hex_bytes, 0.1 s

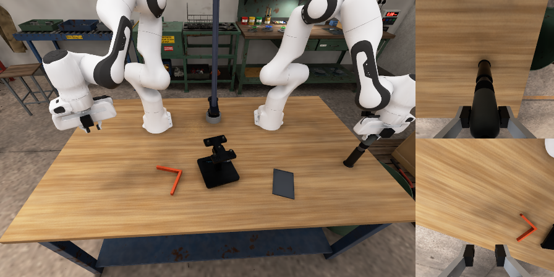R -449 491 567, -1 100 0, 88 1 48, 28. L 753 576 622, 0 100 0, 100 0 6, 36. Camera 770, 1 69 72, 100 -1 0

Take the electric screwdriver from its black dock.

800800800800800800A6A8007FE787800800800FFF
